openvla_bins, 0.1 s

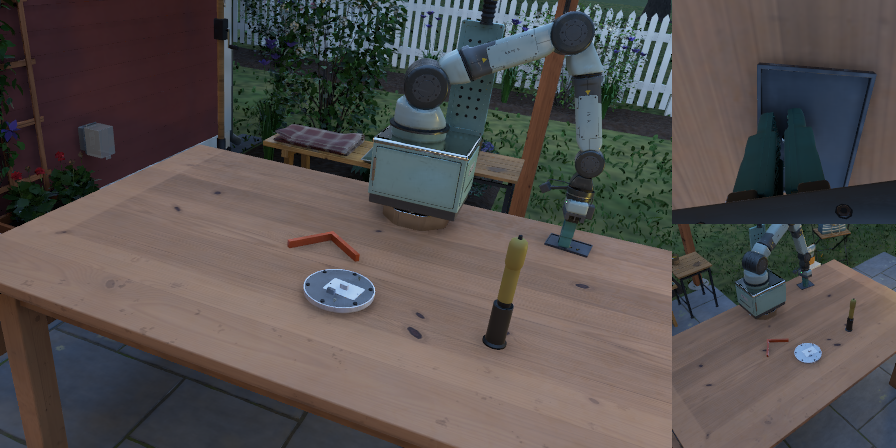R 621 48 1566, -16 93 34, 30 -28 91, 9. Camera 696, 8 -90 -44

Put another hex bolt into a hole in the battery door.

128 128 128 128 128 128 0
